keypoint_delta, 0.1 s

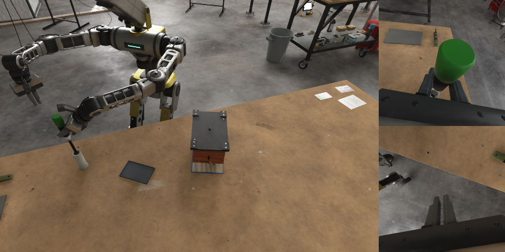R -722 689 850, 0 100 0, -63 0 -78, 8. L -537 703 672, -79 61 -5, -7 0 100, 29. Base. Camera 960, 0 71 71, 100 0 0

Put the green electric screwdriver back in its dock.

R500500500503500504497500497 L501528500502500471498500529 B500500500
